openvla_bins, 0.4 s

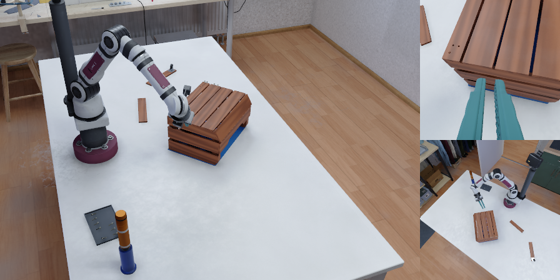R -93 -63 1649, 3 18 98, 94 34 -9, 11. Camera 1144, 2 -79 -61

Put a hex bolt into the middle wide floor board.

88 173 90 101 137 149 35
